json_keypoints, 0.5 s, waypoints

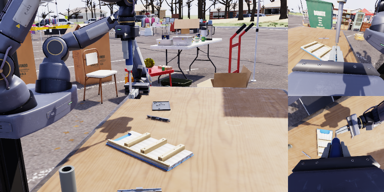R 423 143 1086, 0 -1 -100, 32 95 -1, 30. L 424 153 910, -1 -100 -8, -100 1 1, 2. Base. Camera 738 -965 1231, -22 94 -27, 98 22 -4
{"right": {"points": [422.8, 144.5, 1205.9, 414.5, 119.6, 1086.1, 430.6, 167.4, 1085.7]}, "left": {"points": [424.7, 272.2, 919.4, 412.9, 152.7, 910.1, 434.7, 152.5, 909.9]}, "base": [0.0, 0.0, 0.000]}

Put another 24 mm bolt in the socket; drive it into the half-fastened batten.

{"right": {"points": [422.6, 144.1, 1200.1, 416.2, 135.8, 1080.1, 428.8, 151.4, 1080.0]}, "left": {"points": [424.7, 272.2, 919.3, 412.4, 152.6, 910.1, 435.1, 152.5, 910.0]}, "base": [0.1, 0.0, 0.000]}
